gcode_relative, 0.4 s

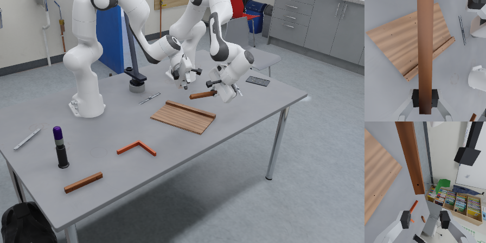R 460 -8 223, 81 -30 -50, 47 -17 86, 46. L 545 112 172, -51 -22 -83, -86 21 47, 16. Camera 1582 -1089 986, -61 58 -54, 67 74 4

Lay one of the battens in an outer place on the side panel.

T1 G91 G1 X1.6 Y-0.8 Z-1.1
T2 G91 G1 X5.7 Y-43.9 Z19.8 A4.0 B0.2 C-6.6 S0.0
